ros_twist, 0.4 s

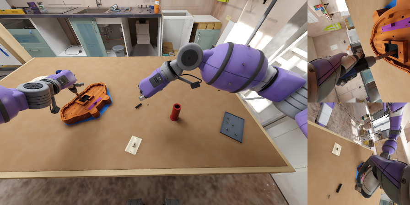R 490 30 934, 47 29 -83, -60 80 -6, 0, tips 18 40 107, 19 52 109, 6 45 63, -10 43 56. L 609 451 925, 60 72 -35, -77 64 1, 0, tips 64 -97 78, 21 -39 82, 5 -35 74, -11 -29 59. Base. Head 0 50. Camera 179 0 1254, 64 0 -76, 0 -100 0

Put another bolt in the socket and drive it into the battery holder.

right_twist: {linear: {x: 0.000, y: 0.000, z: 0.000}, angular: {x: 0.00, y: 0.00, z: 0.00}}
right_gripper: {position: 0.000}
right_thumb: {thumb_x: 0.000, thumb_y: 0.000, thumb_z: 0.000}
right_index: {index_x: 0.000, index_y: 0.000, index_z: 0.000}
right_middle: {middle_x: 0.000, middle_y: 0.000, middle_z: 0.000}
right_ring: {ring_x: 0.000, ring_y: 0.000, ring_z: 0.000}
left_twist: {linear: {x: 0.004, y: -0.032, z: 0.082}, angular: {x: -0.01, y: 0.00, z: -0.02}}
left_gripper: {position: 0.000}
left_thumb: {thumb_x: 0.000, thumb_y: 0.000, thumb_z: 0.000}
left_index: {index_x: 0.000, index_y: 0.000, index_z: 0.000}
left_middle: {middle_x: 0.000, middle_y: 0.000, middle_z: 0.000}
left_ring: {ring_x: 0.000, ring_y: 0.000, ring_z: 0.000}
cmd_vel: {linear: {x: 0.000, y: 0.000}, angular: {z: 0.000}}
head: {pan: 0.00, tilt: 0.00}
